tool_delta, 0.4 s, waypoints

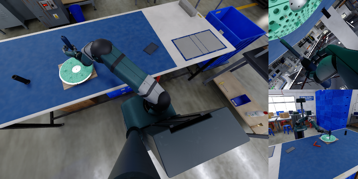R -522 552 593, -32 -2 95, -95 0 -32, 24, tips 17 29 123, 22 67 125, 4 68 125. Base. Camera 725, 0 93 36, 100 0 0

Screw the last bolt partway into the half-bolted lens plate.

R506499500500498500485t501524491i498482494m500493497 B500500500
